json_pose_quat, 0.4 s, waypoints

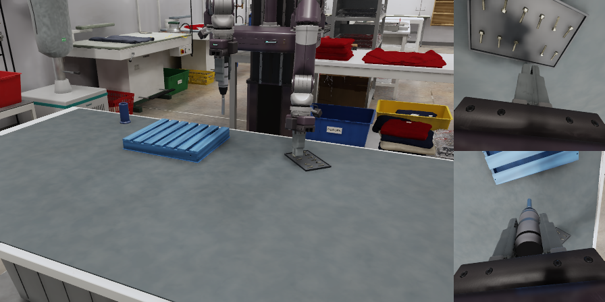R 471 8 277, 0 0 -100, -100 9 0, 34. L 460 271 44, 23 5 -97, 60 78 18, 2. Base. Camera 1628 515 532, -85 -36 -38, -39 92 0
{"right": {"position": [0.471, 0.008, 0.277], "rotation": [0.002, -0.674, 0.739, -0.001], "gripper": 0.034}, "left": {"position": [0.460, 0.271, 0.044], "rotation": [0.102, 0.329, 0.937, 0.061], "gripper": 0.002}, "base": [0.000, 0.000, 0.000]}

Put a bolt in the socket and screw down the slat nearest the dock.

{"right": {"position": [0.471, 0.008, 0.279], "rotation": [0.002, -0.680, 0.733, -0.001], "gripper": 0.000}, "left": {"position": [0.495, 0.203, 0.050], "rotation": [0.336, 0.245, 0.905, 0.089], "gripper": 0.000}}
